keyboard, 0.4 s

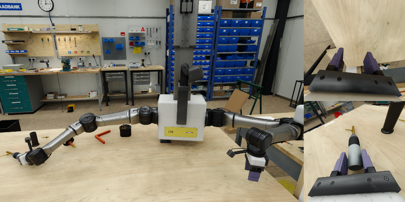R -775 646 899, -84 31 44, 46 0 89, 37. L 434 548 635, 0 100 0, 28 0 96, 56. Base. Camera 689, 0 32 95, 100 1 0

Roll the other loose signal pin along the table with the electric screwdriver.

R> d2 s10 x37
